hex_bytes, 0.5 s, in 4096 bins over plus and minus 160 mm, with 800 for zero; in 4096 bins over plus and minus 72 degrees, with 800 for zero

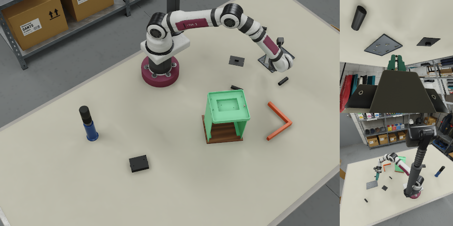R 440 1298 1123, 2 71 70, -98 -11 15, 6. Camera 2135, 0 84 54, 100 0 0

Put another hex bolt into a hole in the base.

94BB5732C7A19519A3FFB
